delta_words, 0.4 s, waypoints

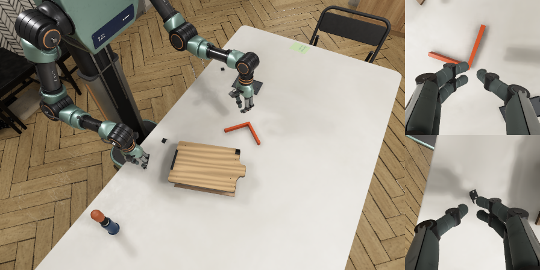R -329 1029 553, 5 100 5, 99 -5 -9, 12, tips 0 -15 145, 12 14 147, -12 13 147. L 131 942 776, -3 100 -9, -57 6 82, 12, tips 0 15 146, 12 -14 146, -12 -14 147. Base. Camera 1088, -4 83 56, 100 5 0

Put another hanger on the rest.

R left 4 up 1 tipaway 1 cw 25 tipright 1 open 1t500501500i500500500m500500500 L right 0 close 1t500500500i500500500m500500500 B500500500
